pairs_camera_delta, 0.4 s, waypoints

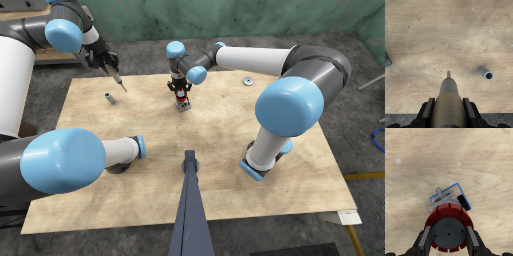R -69 -214 831, 0 38 93, 100 2 -1, 44. L -389 -284 666, 0 38 93, -100 5 -3, 37. Camera 839, 0 -38 -92

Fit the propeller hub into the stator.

R: position x=+0 y=+1 z=+3 rotation rx=+0.1 ry=+0.0 rz=+0.0 grip=+17 | L: position x=+3 y=-1 z=-3 grip=-9
